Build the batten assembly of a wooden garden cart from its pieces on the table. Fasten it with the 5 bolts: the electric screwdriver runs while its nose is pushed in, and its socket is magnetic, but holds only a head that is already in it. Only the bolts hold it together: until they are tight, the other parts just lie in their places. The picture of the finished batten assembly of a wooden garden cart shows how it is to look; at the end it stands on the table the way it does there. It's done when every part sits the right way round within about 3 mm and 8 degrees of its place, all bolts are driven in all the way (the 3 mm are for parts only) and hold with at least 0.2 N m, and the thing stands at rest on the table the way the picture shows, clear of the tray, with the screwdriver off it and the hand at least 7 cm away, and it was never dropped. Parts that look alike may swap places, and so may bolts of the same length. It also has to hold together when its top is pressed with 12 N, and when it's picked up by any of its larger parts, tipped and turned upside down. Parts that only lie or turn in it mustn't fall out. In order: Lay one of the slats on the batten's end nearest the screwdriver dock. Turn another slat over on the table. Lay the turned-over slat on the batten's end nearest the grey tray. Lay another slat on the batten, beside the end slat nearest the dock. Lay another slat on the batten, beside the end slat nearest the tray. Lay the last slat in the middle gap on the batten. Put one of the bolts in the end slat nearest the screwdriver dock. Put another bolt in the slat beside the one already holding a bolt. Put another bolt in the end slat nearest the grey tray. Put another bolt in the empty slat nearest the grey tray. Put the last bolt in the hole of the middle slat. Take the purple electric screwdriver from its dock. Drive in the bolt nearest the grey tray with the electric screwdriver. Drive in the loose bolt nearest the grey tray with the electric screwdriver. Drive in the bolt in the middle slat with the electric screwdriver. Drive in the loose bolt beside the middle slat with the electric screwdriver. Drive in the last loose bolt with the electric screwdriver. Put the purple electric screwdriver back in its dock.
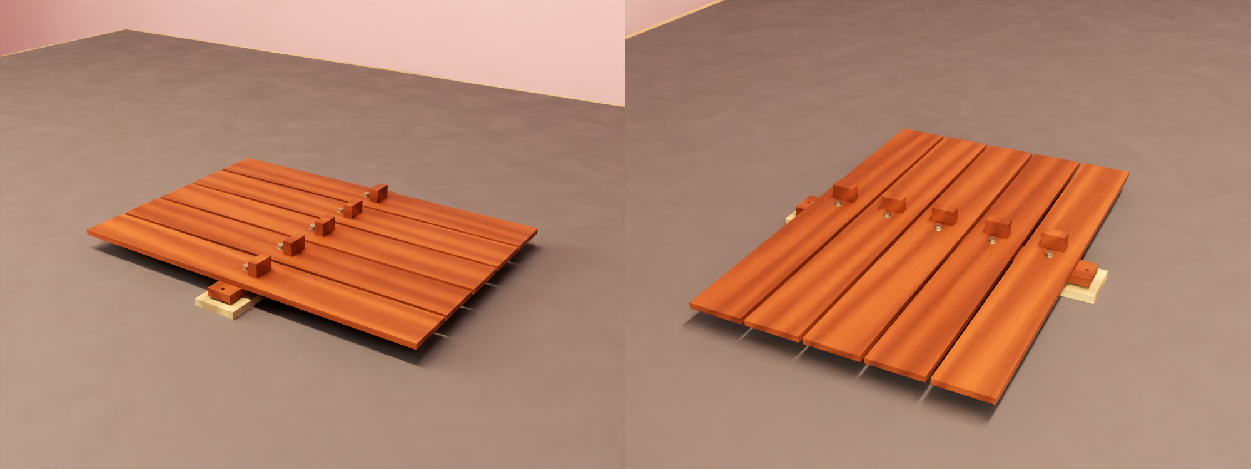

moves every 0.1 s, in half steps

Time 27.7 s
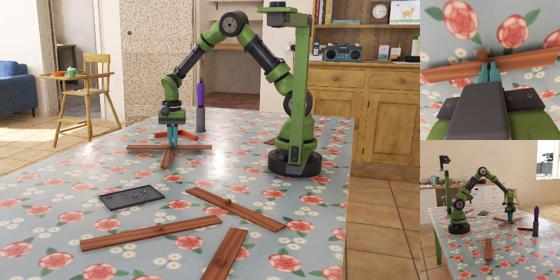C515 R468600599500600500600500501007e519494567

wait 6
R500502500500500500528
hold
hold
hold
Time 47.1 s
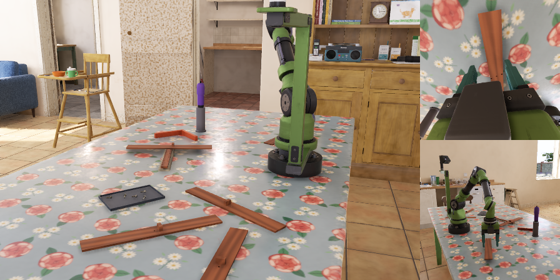C515 R594593664499600500575501434066e560495605

R568494557500504500500e503558556
R567494555500504500500e510562554
R562492549500504500500e517558545
R552494542e520550536
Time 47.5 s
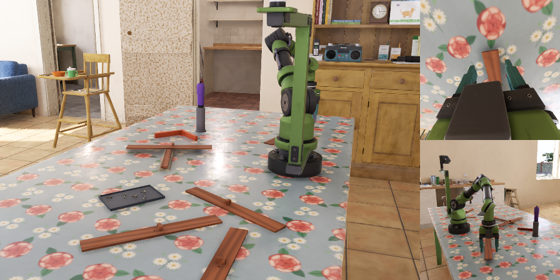C515 R607592675499600499573500432066e562508616

R540496534502502501500e518542529
R528500524502502501500
R520500517
R510500509
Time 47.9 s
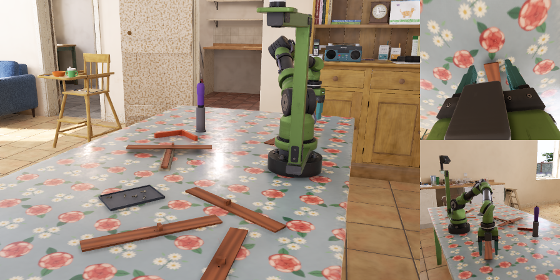C515 R613591680499600500573501431066e566515621

hold
hold
hold
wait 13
R498508499e490512505
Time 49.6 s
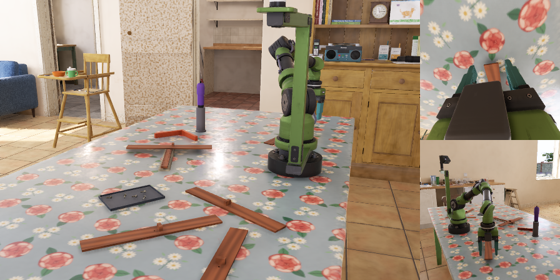C515 R613591680499600500573501431066e566515621

R495526496
R494538492e475526511
R494540492500502500500e473532512
R496534492
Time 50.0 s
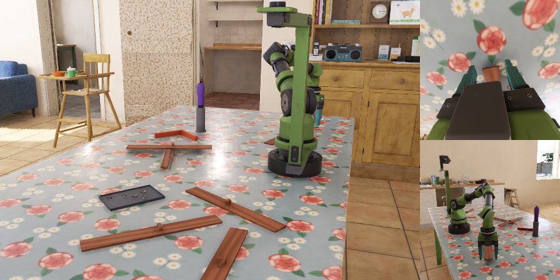C515 R612599679499600500572501431066e562520623

R497528495
R501520498
R500510500
hold
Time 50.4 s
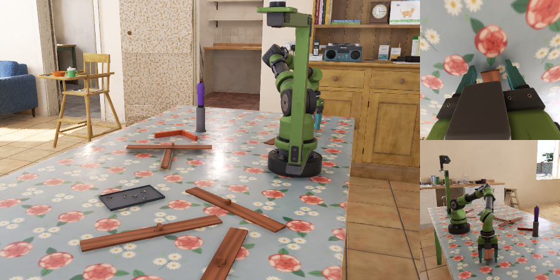C515 R612602678499600500572501431066e561522624

hold
R500500500500500500494
hold
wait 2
R500500500500500500494
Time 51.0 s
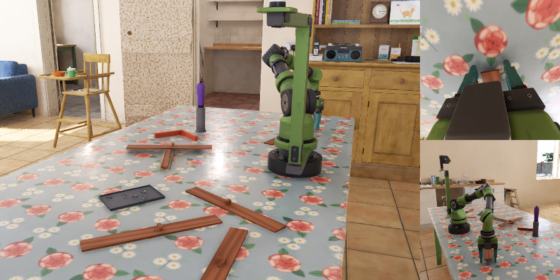C515 R612603678499600500572501430060e561522624

hold
R500500500500500500494
hold
R500500500500500500494
